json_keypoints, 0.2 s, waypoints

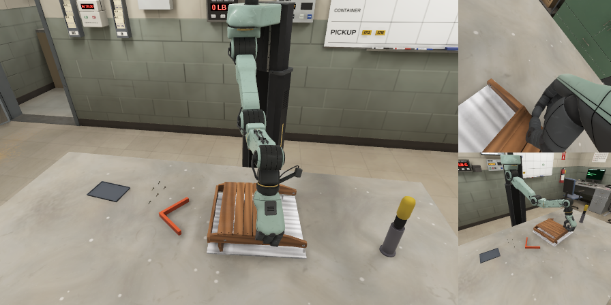R 605 511 86, -18 -28 -94, 67 66 -33, 0, tips 22 46 129, 25 65 131, 9 52 84, -13 49 75. Base. Camera 1147 823 768, -64 -56 -53, -65 76 -1
{"arm": {"points": [627.5, 544.3, 198.8, 598.7, 504.1, 89.0, 612.2, 517.4, 82.4], "thumb": [22.4, 46.3, 128.6], "index": [24.9, 64.6, 130.9], "middle": [8.5, 52.2, 84.3], "ring": [-13.3, 49.1, 75.0]}, "base": [0.0, 0.0, 0.000]}

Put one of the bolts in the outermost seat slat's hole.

{"arm": {"points": [627.3, 544.0, 198.9, 598.6, 503.8, 89.2, 612.0, 517.1, 82.6], "thumb": [22.4, 44.3, 128.6], "index": [24.9, 65.5, 130.8], "middle": [8.5, 52.3, 83.6], "ring": [-13.3, 49.0, 75.1]}}
